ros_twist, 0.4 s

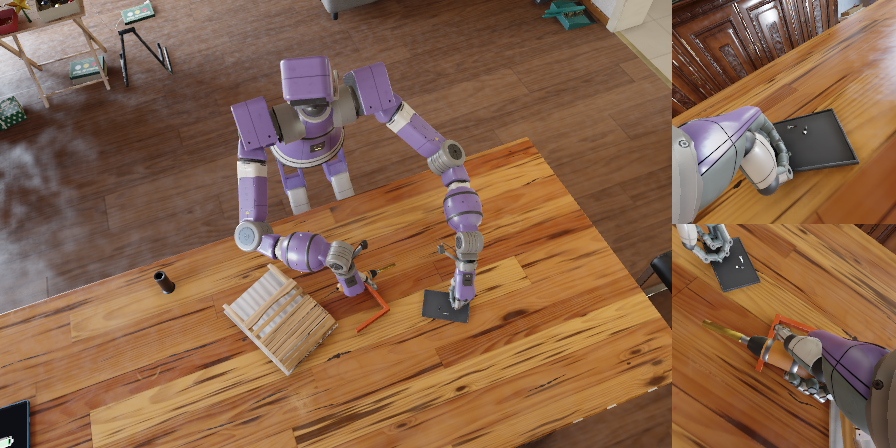R 476 -42 840, -56 8 -83, 83 9 -55, 0, tips 66 96 78, 21 31 75, 5 28 62, -11 27 53. L 631 242 759, -5 -20 -98, -97 24 0, 0, tips 18 -39 106, 19 -52 108, 7 -43 71, -10 -41 62. Base. Camera 1224 -250 2397, -52 12 -84, 34 94 -7

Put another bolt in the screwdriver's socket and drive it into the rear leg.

right_twist: {linear: {x: 0.000, y: 0.000, z: 0.000}, angular: {x: 0.00, y: 0.00, z: 0.00}}
right_gripper: {position: 0.000}
right_thumb: {thumb_x: 0.000, thumb_y: 0.000, thumb_z: 0.000}
right_index: {index_x: 0.000, index_y: 0.000, index_z: 0.000}
right_middle: {middle_x: 0.000, middle_y: 0.000, middle_z: 0.000}
right_ring: {ring_x: 0.000, ring_y: 0.000, ring_z: 0.000}
left_twist: {linear: {x: -0.001, y: 0.000, z: 0.050}, angular: {x: 0.00, y: 0.00, z: 0.00}}
left_gripper: {position: 0.000}
left_thumb: {thumb_x: 0.000, thumb_y: 0.000, thumb_z: 0.000}
left_index: {index_x: 0.000, index_y: 0.000, index_z: 0.000}
left_middle: {middle_x: 0.000, middle_y: 0.000, middle_z: -0.006}
left_ring: {ring_x: 0.000, ring_y: 0.000, ring_z: -0.006}
cmd_vel: {linear: {x: 0.000, y: 0.000}, angular: {z: 0.000}}
